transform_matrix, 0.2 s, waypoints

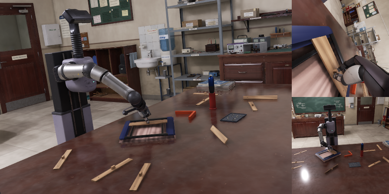R 575 -23 39, 24 24 -94, -56 83 7, 0, tips 13 33 104, 14 50 106, 5 38 53, -8 36 47. Base. Camera 1625 -1333 526, -61 77 -20, 79 60 -11
matrix: -0.794 -0.557 0.244 0.575 -0.507 0.828 0.240 -0.023 -0.336 0.067 -0.940 0.039; gripper: 0.000; thumb: 0.013 0.033 0.104; index: 0.014 0.050 0.106; middle: 0.005 0.038 0.053; ring: -0.008 0.036 0.047
base: 0.000 0.000 0.000

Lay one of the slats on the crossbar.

matrix: -0.793 -0.557 0.245 0.575 -0.507 0.828 0.240 -0.023 -0.336 0.066 -0.939 0.039; gripper: 0.002; thumb: 0.013 0.030 0.104; index: 0.013 0.052 0.106; middle: 0.005 0.038 0.052; ring: -0.008 0.036 0.046
